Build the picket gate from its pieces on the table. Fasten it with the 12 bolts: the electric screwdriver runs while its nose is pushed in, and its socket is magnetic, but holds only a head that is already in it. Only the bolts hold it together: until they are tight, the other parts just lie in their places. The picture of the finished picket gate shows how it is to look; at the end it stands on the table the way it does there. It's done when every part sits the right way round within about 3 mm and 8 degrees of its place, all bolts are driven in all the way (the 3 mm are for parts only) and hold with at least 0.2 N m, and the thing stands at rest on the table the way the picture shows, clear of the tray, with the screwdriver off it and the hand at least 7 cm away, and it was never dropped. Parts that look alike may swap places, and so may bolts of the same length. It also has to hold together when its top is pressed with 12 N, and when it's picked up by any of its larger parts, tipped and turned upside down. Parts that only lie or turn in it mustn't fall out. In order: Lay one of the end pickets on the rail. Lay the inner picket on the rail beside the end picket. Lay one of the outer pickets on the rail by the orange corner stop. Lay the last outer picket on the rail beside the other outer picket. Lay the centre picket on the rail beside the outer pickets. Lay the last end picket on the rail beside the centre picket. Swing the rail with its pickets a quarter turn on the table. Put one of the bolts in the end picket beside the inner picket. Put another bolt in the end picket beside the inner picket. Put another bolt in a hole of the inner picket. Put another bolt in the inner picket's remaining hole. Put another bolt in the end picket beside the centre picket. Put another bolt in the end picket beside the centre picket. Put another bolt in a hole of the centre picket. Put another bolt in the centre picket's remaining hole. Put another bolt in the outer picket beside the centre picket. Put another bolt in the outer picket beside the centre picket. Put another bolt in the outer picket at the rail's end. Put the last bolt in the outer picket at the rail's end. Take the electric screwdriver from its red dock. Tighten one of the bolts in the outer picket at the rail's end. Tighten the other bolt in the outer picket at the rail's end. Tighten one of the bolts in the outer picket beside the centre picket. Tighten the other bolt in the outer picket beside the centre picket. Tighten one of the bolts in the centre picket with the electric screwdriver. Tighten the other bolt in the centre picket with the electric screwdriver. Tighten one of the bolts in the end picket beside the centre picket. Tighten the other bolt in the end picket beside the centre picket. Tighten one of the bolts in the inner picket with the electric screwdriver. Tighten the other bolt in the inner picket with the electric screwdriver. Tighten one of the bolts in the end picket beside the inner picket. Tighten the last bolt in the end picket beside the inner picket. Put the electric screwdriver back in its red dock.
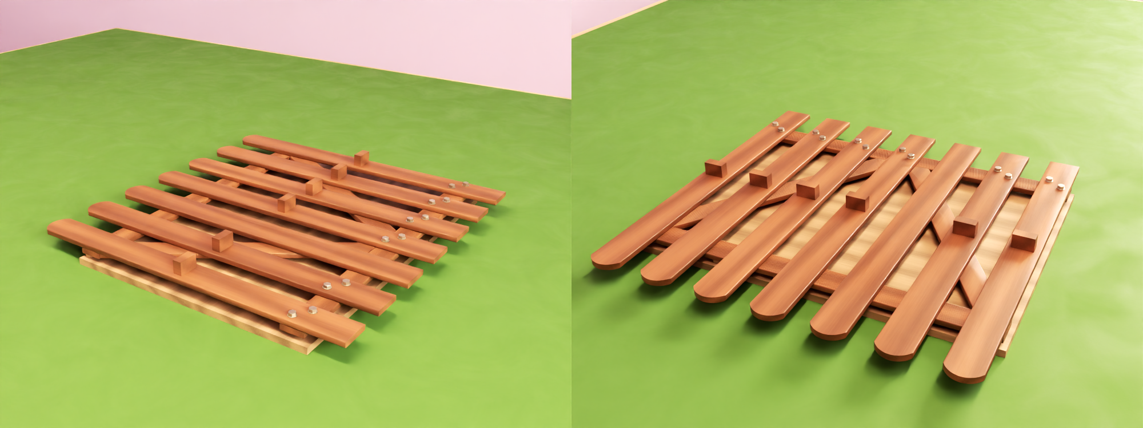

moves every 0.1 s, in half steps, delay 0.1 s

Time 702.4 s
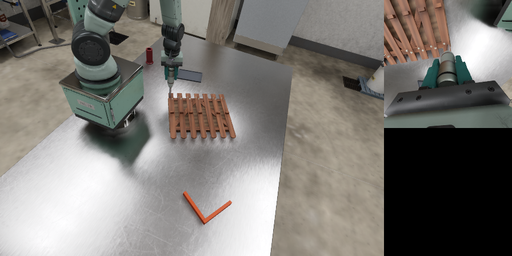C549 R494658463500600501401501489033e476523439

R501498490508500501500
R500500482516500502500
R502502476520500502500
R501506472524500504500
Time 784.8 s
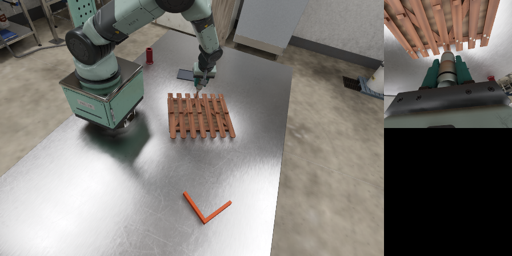C549 R530659457496594533401500489033e495543397

R502510478516500502500
R503506486510500501500
R501500492504500502500
R500494498
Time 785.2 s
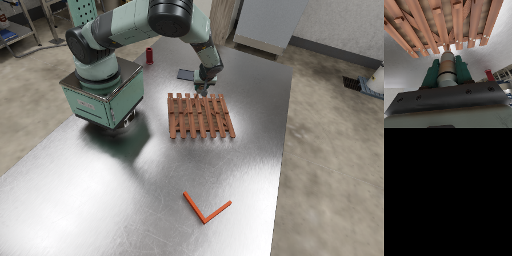C549 R530660452495589546401500489033e494551382

R500490500
R500486498
R502480500
R509472505496500498500
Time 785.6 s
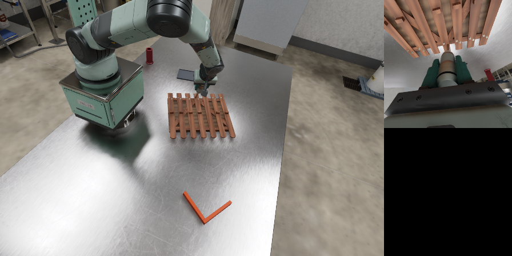C549 R530659452495589546401500489033e494550382

R526460516488500497500
R543452526478500498500
R558452536470500497500
R567458546463500496500
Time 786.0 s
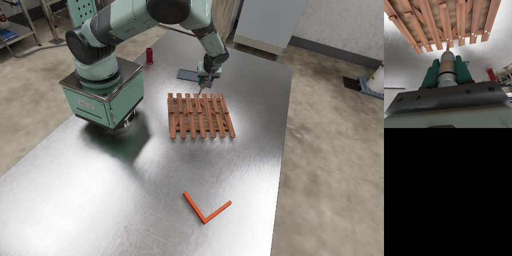C549 R535652455496592538401500489033e493543391

R569472547463500494500
R565486548465500493500
R556504541471500495500
R545518530478500496500
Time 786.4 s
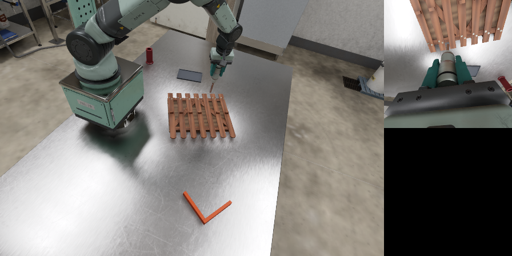C549 R549645464499599513401500489033e497540415

R528522517486500497500
R513520507494500499500
R504512502
hold
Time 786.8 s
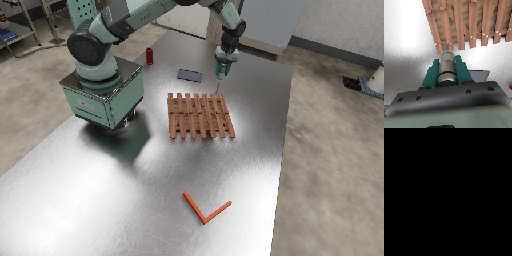C549 R555649469501600502401501489033e502546425

hold
hold
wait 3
R500498500498500500500
hold
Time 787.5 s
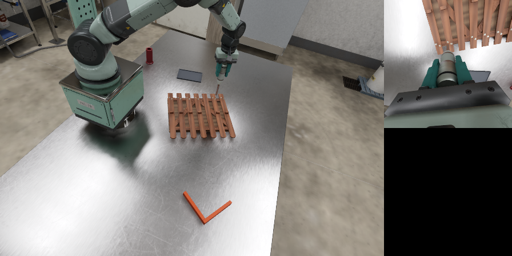C549 R555650469501600502401501489033e502546425

hold
hold
R500502498
R499508492
R499516490
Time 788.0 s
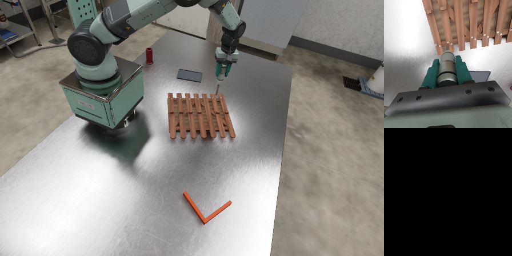C549 R555650469501600501401501489033e502546425

R501522494
R502524498
R500524500
R500522500
